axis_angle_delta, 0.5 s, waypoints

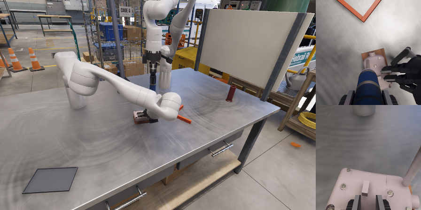R 419 -35 61, -78 10 -61, 13 99 1, 19. L 378 24 241, 1 0 -100, 87 -50 0, 33. Camera 1053 -381 554, -71 47 -52, 52 85 6

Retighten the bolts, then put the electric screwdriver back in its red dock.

right position: -0.2 -0.1 -0.9; rotation: -0.82 -0.57 -0.05 0.4
left position: 0.0 0.2 -0.3; rotation: -0.59 0.79 0.18 0.1; gripper: 2.0
